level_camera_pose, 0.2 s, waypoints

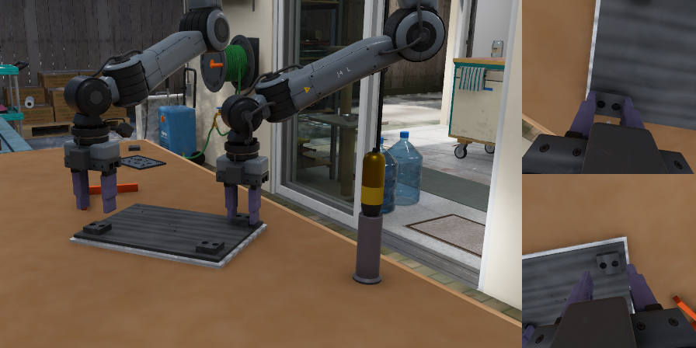R -317 329 1007, 0 100 0, -93 0 37, 52. L -33 367 1051, 1 100 0, -93 1 37, 38. Base. Camera 400, 0 26 97, 100 -1 0
R421582502500600500407500537052 L492592513501600500407501537038 B500500500

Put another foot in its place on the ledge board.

L492593513501600500407501537028
